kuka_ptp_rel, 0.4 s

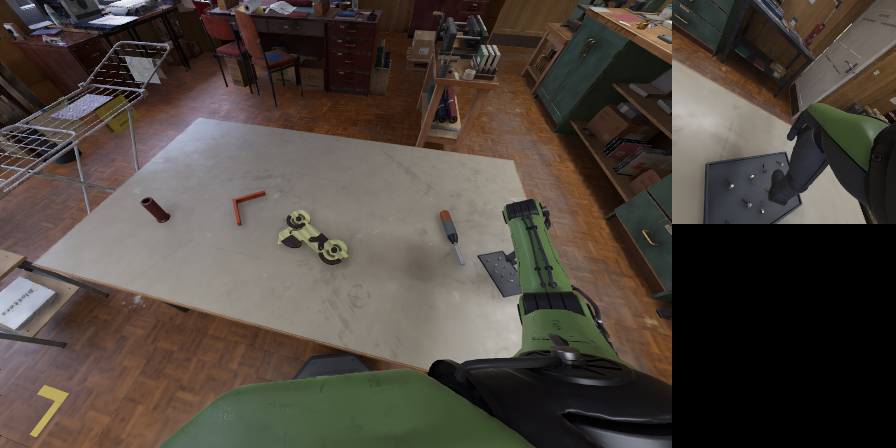R joints 21 43 59 -103 97, 369 -616 815, -15 0 -99, -55 -83 8, 33, tips 16 13 112, 16 78 110, 6 44 74, -10 40 66. Torso joints 710. Base. Head -5 54. Camera 123 -7 1456, 59 -5 -81, -9 -100 0

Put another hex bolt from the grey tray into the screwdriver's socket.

PTP_REL {A1 -5.55, A2 -2.31, A3 9.00, A4 -0.17, A5 16.74}
GRIP(13.8)
SET_thumb({thumb_x 1.1, thumb_y 12.4, thumb_z -0.1})
SET_index({index_x 1.3, index_y -8.7, index_z -0.1})
